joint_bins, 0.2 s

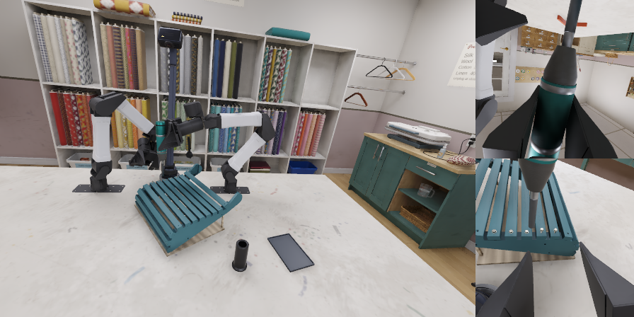R joints 128 6 130 84 148 -71, 90 -65 143, 88 25 -40, 42 -82 39, 62. L joints 87 -37 134 10 112 2, 136 -19 241, 41 -87 -26, 91 41 6, 37. Camera 990 135 556, -91 18 -37, 15 98 11

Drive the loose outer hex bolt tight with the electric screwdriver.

128 128 128 128 128 128 209 128 128 121 129 128 128 93
